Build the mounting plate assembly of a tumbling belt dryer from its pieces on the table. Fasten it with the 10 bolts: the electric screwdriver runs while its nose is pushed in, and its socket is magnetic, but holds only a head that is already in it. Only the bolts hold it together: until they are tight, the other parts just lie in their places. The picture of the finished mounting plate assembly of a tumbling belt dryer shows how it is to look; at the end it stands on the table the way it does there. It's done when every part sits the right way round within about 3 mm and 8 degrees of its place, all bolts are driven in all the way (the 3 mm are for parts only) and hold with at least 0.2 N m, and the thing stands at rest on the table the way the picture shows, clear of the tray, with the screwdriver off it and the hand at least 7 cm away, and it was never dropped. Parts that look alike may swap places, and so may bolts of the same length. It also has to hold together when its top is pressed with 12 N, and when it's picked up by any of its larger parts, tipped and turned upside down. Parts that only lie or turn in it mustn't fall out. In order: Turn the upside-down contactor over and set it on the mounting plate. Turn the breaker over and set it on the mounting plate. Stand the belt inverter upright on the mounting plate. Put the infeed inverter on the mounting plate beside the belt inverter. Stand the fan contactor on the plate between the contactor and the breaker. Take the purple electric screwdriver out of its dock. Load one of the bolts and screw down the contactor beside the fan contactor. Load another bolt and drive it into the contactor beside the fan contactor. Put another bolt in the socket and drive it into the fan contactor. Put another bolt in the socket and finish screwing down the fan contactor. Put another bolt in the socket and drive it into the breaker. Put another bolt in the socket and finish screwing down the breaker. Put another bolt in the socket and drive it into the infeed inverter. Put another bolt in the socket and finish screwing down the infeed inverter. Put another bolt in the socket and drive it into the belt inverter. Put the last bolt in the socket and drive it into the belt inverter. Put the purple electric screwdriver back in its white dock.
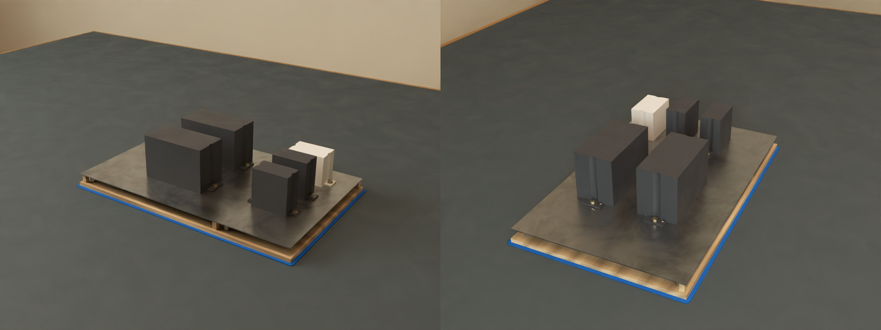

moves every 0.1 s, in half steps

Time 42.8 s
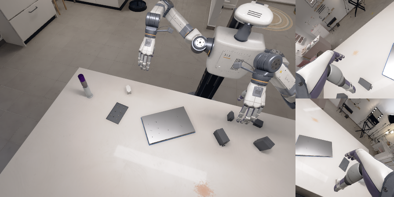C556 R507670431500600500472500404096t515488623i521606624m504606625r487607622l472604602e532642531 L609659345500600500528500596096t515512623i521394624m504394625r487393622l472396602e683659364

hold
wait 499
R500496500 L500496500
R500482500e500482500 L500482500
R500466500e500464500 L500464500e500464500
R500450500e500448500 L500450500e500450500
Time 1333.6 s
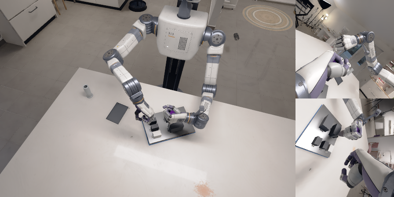C556 R499699347474587457597524489003t518533606i518560608m506543574r490540566l479539559e454672437 L528697372431500573572516568000t536435602i520464570m505465570r491471568l479472567e613727423

hold
hold
hold
hold
hold
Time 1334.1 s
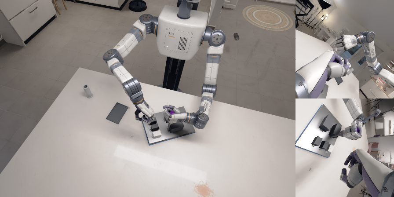C556 R499699347474586457597524489003t518533606i518560608m506543574r490540566l479539559e454672437 L528697372431500573572516568000t536435602i520464570m505465570r491471568l479472567e613727423

L502508498m501492486
Li501493486
hold
Lm500492486
L500508498
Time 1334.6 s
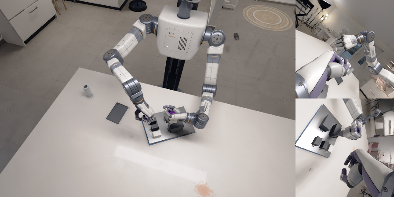C556 R499699348474586457597524489003t518533606i518560608m506543574r490540566l479539559e454672437 L528698372431500573572516568000t536435602i520464570m506465570r491471568l479472567e613727423

Lt497497498
hold
hold
hold
hold
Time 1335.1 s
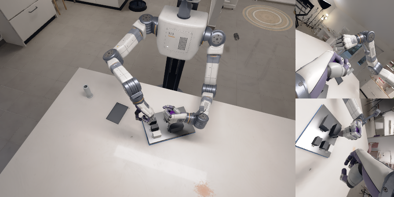C556 R499699348474586457597524489003t518533606i518560608m506543574r490540566l479539559e454672437 L528698372431500573572516568000t536435601i520464570m506465570r491471568l479472567e613727423

hold
hold
Lm499492486e482506510
hold
L500508498
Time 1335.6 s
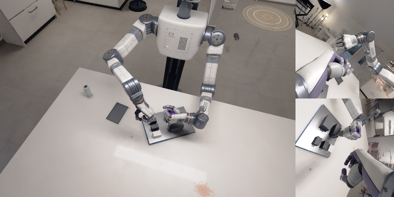C556 R499699348474586457597524489003t518533606i518560608m506543574r490540566l479539559e454672437 L528698372431500573572516568000t536435601i520464570m505465570r491471568l479472567e611728424

hold
hold
Lm500492486
L500508498
Lt498497499
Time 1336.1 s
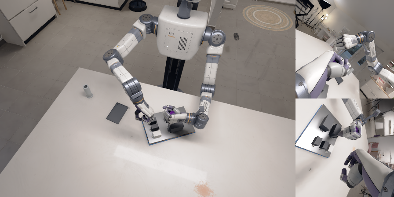C556 R499699348474586457597524489003t518533606i518560608m506543574r490540566l479539559e454672437 L528698372431500573572516568000t536435601i520464570m505465570r491471568l479472567e611728424

hold
Lr498487482
hold
hold
hold
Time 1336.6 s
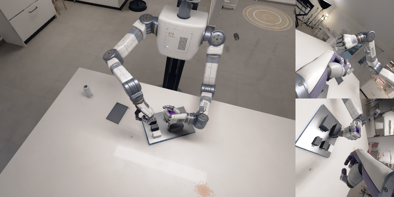C556 R499699347474586457597524489003t518533606i518560608m506543574r490540566l479539559e454672437 L528698372431500572572516568000t536435602i520463570m505465570r491471568l479472567e611728424

Lt498496498
Ll498488479
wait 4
L500508498
hold
hold
Lt499496497
hold
Ll499487479
hold
hold
Lr499487481
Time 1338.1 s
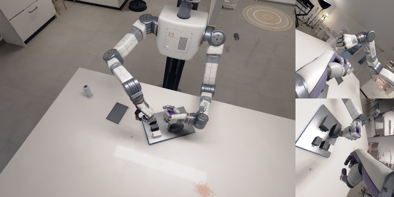C556 R499699348474586457597524489003t518533606i518560608m506543574r490540566l479539559e454672437 L528698372431501573572516568000t537435601i520464570m506465570r491471568l479472567e611728424

hold
Lm501492486
hold
hold
Ll498488479
hold
Lm500492487
Lt498496499
hold
hold
Lt497496498
Lm499492487
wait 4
Lt497496497
Lr498487482
hold
hold
hold
Lm500492486
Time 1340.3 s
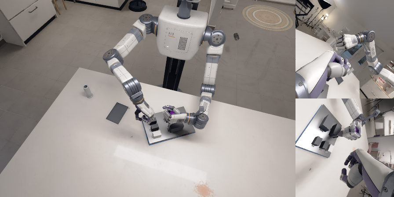C556 R499699348474586457597524489003t518533606i518560608m506543574r490540566l479539559e454672437 L528698372431501573572516568000t536434601i520464570m505465570r491471568l479472567e611728424

hold
hold
hold
Lt498497498
hold
hold
Ll499487479
hold
hold
Lt498497499
hold
hold
Lm501492486
Ll498488479
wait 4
L502506498m500492487
L500504498
L500500498e508498500
L500496500
L500492500e512496496
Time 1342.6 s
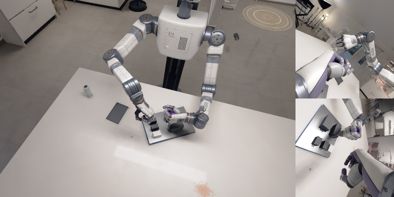C556 R499699347474587457597524489003t518533606i518560608m506543574r490540566l479539559e454672437 L528697372431500573572516568000t536435602i520464570m506465570r491471568l479472567e612727424

L500486500m499492486
L500476500
L498464504r499487481
L496454504
L496442500
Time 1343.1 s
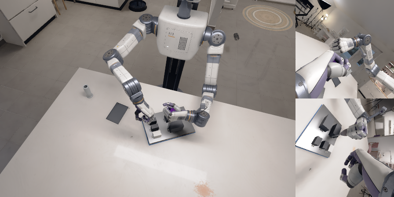C556 R499699347474587457597524489003t518533606i518560608m506543574r490540566l479539559e454672437 L527690372431499573571516568000t536435602i520464570m505465570r491471568l479472567e613726422

L494432502t498496498
L494428512l499487479
L494432528500500498500m500492487
L497440544
L499458546r499487482
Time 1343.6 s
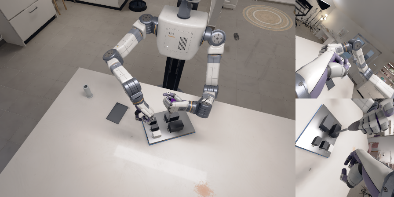C556 R499699347474587457597524489003t518533606i518560608m506543574r490540566l479539559e454672437 L526674378431499573572516568000t536435602i520464570m505465570r491471568l479472567e613723418

L502472536500500498500
L500486522m501492486
hold
L500498502
hold
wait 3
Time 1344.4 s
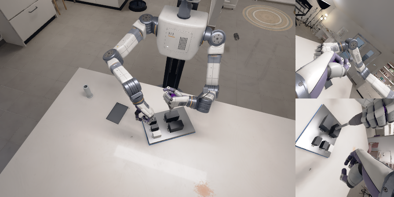C556 R499699347474587457597524489003t518533606i518560608m506543574r490540566l479539559e454672437 L526671382431499573572515568000t536435602i520464570m506465570r491471568l479472567e615724419

Lm500492487l498488479
R500502500500502500500
R498508500502508498500
R494520500502516494500
R488532500502524488500 Lt499496497
R482544500504532484500
